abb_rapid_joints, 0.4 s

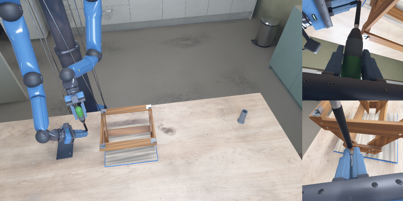R joints 10 28 43 58 -88 68, 561 -105 938, -1 86 -51, 100 1 0, 8. L joints -40 18 97 -22 -81 31, 566 -89 1093, 64 -6 -76, 10 100 1, 38. Torso joints 832. Base. Camera 1428 -93 2051, -60 29 -74, 46 89 -3
T_ROB_R: MoveAbsJ [9.6,27.8,42.7,58.2,-88.0,67.9], vmax, fine, tool0;
T_ROB_R: g_MoveTo 7.6;
T_ROB_L: MoveAbsJ [-40.4,17.8,97.3,-22.1,-81.1,31.1], vmax, fine, tool0;
T_ROB_L: g_MoveTo 38.0;
Set_torso [832.0];
Set_base [0.0,0.0,0.0];

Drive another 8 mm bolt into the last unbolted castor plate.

T_ROB_R: MoveAbsJ [9.6,27.7,42.8,58.2,-88.0,68.0], vmax, fine, tool0;
T_ROB_R: g_MoveTo 8.8;
T_ROB_L: MoveAbsJ [-38.8,19.4,100.4,-21.3,-85.1,28.5], vmax, fine, tool0;
T_ROB_L: g_MoveTo 28.6;
Set_base [-0.1,-0.1,0.0];
